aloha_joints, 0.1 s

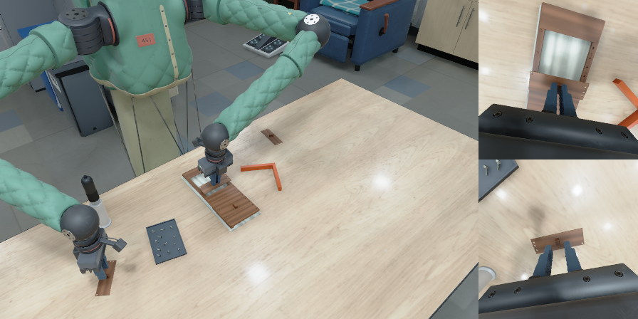R joints 79 71 -98 99 -97 72 -27, 716 -547 799, 0 0 -100, 83 -56 0, 24. L joints 91 16 -112 103 -86 69 -97, 637 -101 814, -14 1 -99, 3 100 0, 7. Torso joints 669. Base. Camera 1422 -591 1693, -61 46 -65, 62 78 -2
[1.590, 0.286, -1.963, 1.803, -1.509, 1.205, -1.694, 0.06, 1.376, 1.241, -1.712, 1.728, -1.696, 1.256, -0.464, 0.21, 0.669, 0.000, 0.000, 0.000]

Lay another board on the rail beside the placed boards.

[1.582, 0.282, -1.967, 1.798, -1.518, 1.198, -1.691, 0.00, 1.375, 1.243, -1.712, 1.731, -1.702, 1.251, -0.459, 0.21, 0.669, 0.000, 0.000, 0.000]
